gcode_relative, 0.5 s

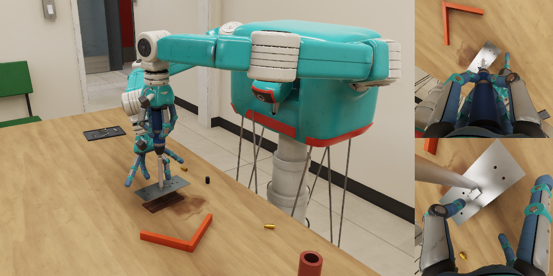R 461 -72 811, -8 33 -94, 20 -92 -34, 86, tips 0 -49 123, 96 0 109, 0 49 123, -96 0 109. L 481 -9 968, 2 0 -100, 100 0 2, 23, tips 0 17 121, 18 0 122, 0 -20 122, -19 0 122. Base. Camera 860 783 1315, -51 -77 -38, -83 55 1

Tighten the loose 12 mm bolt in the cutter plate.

T1 G91 G1 X-0.1 Y0.0 Z-0.4 A0.0 B0.0 C0.0 S85.6
T2 G91 G1 X0.4 Y0.6 Z-6.8 A0.0 B0.0 C0.0 S8.4
